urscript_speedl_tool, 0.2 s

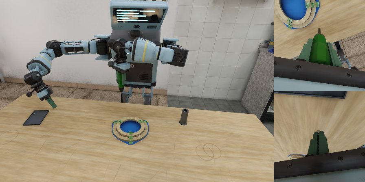R -512 590 874, 43 90 -6, -30 21 93, 2. L -82 409 878, 0 100 1, -71 -1 70, 34. Base. Camera 656, 1 47 88, 100 -2 0

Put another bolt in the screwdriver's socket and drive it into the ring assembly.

speedl(in_tool([-0.197, -0.069, 0.095, 0.17, -0.26, -1.55]), a=5) # right
rq_move(255) # right
speedl(in_tool([-0.014, 0.009, 0.020, 0.00, 0.00, 0.00]), a=5) # left
rq_move(254) # left
set_base([0.000, 0.000, 0.00])
